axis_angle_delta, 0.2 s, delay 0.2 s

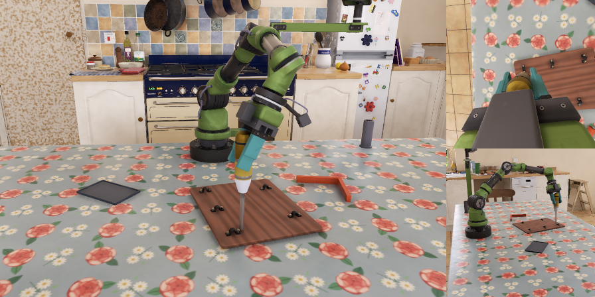R 555 19 178, 14 -43 -89, -98 -22 -4, 41. Camera 1259 -83 433, -95 9 -31, 9 100 1

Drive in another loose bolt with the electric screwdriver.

position: 0.2 -0.3 0.1; rotation: -0.39 0.89 -0.26 0.1; gripper: 0.1
